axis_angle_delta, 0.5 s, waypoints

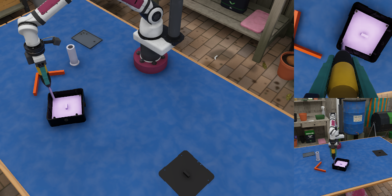R 483 -135 157, 4 -1 -100, 33 94 0, 36. Camera 776 697 961, -47 -44 -77, -68 73 0

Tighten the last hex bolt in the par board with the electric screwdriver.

position: -0.1 -0.1 -0.5; rotation: -0.08 -0.99 0.14 0.4; gripper: 2.6
